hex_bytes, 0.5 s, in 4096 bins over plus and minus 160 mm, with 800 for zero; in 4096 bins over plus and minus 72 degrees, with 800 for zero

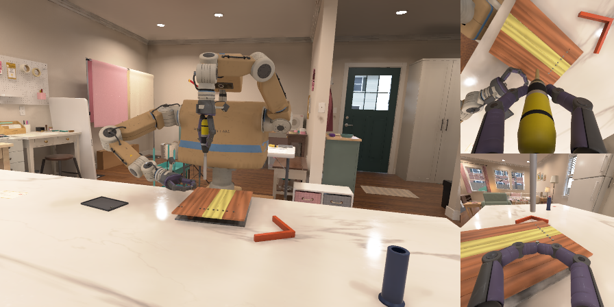R -130 293 992, 81 12 -58, -58 1 -81, 0, tips 0 -6 130, 0 6 129. L -82 118 970, 1 100 0, 51 0 -86, 25, tips 0 21 146, 0 -21 146. Base. Camera 378, 1 16 99, 100 -4 0

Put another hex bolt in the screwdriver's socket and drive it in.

8667759C86EE880818FF0800800800800800800800800800800800800EC5800800800800800800800800800
